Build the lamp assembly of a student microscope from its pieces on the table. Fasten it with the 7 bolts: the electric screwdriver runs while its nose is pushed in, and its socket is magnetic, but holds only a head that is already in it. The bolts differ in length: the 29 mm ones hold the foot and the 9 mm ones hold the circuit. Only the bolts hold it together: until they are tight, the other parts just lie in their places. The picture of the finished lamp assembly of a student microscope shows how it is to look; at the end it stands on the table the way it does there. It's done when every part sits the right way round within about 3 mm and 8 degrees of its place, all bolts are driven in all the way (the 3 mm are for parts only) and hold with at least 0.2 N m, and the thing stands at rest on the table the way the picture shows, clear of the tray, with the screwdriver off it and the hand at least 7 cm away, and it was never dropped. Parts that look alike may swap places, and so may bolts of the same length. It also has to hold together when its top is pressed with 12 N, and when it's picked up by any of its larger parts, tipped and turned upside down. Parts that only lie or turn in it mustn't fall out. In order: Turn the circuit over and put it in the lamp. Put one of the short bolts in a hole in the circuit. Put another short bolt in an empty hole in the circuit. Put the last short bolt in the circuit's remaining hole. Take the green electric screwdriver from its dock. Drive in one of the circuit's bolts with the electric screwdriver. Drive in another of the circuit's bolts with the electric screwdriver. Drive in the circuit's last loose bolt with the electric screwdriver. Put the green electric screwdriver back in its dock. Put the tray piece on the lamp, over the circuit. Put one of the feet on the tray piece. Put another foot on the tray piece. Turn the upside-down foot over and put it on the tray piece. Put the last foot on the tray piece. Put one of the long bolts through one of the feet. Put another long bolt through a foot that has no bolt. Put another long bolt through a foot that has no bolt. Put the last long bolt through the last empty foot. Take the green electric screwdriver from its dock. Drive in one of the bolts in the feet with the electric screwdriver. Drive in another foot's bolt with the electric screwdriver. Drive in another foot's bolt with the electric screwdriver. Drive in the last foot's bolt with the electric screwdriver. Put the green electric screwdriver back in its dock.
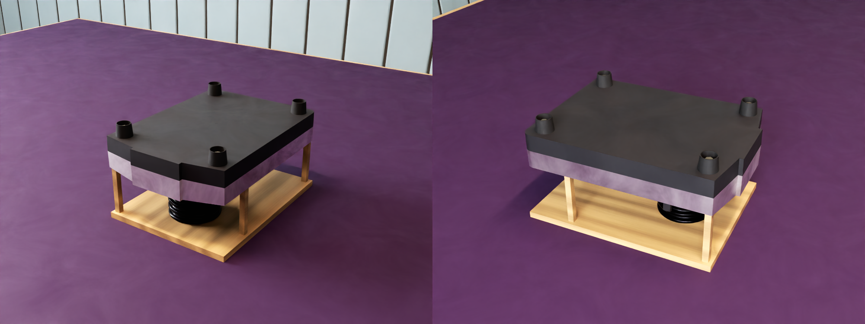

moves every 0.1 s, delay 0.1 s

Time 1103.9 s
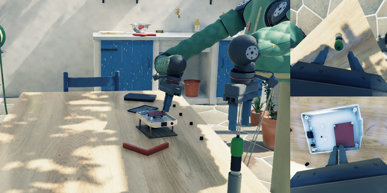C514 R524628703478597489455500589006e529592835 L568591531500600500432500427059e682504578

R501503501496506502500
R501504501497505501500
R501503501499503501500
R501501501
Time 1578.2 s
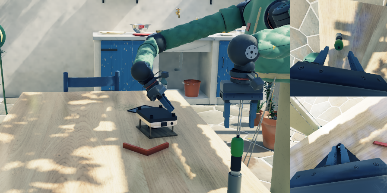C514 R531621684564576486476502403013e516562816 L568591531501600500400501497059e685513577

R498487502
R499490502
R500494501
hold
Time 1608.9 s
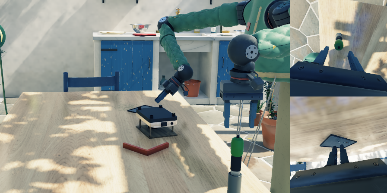C514 R516639787431571487519500402010e535545906 L568591531501600500400501497059e684513577

R493507499
R491509499500500501500
R490511499
R490510499
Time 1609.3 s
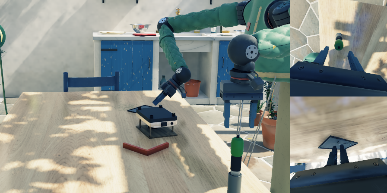C514 R512642786430571486519500402010e534547905 L568591531501600500400501497059e684513577

R492508499
R495506500
R497504500
R498501500
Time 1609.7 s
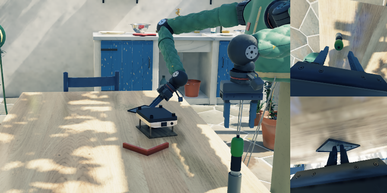C514 R509647786430570487519500402010e534548904 L568591531501600500400501497059e684513577

R499500501
hold
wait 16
R500500501500500500490
hold
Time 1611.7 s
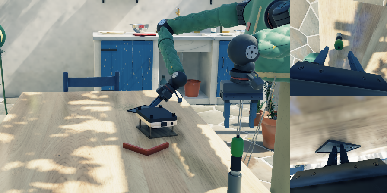C514 R508647785430570486519500402010e533549903 L568591531501600500400501497059e684513577

hold
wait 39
R500499501
R501498501
R501495501
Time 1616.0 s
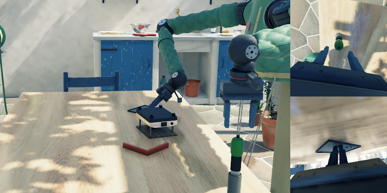C514 R508647785430570487519500402006e533549903 L568591531501600500400501497059e684513577

R501491501
R501489500
R500487497500500498500e494489494
R499485492500500495500 Le494507498
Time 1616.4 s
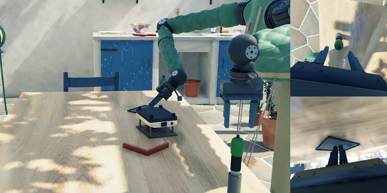C514 R508644785430570486519500402006e533547904 L568591531501600500400501497059e684513577

R498484485501500492500
R497484479502500488500
R496484475503500485500
R496485471503500483500
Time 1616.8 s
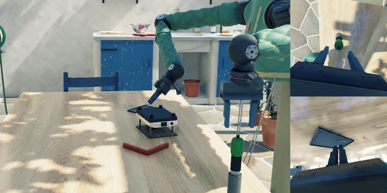C514 R506638779439578487519499402006e529540899 L568591530501600500400501497059e684514577

R496486469503501482500
R497486469503501483500
R497487469503500482500
R496488470503500482500
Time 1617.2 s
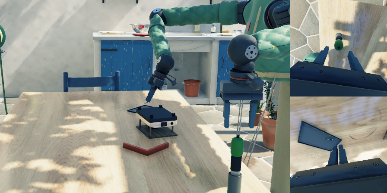C514 R504632765462592491518498402006e521531886 L568591530501600500400501497059e684514577

R496488470503500483500
R497487470503500483500
R496488469503501482500
R496489469503501482500e490503459
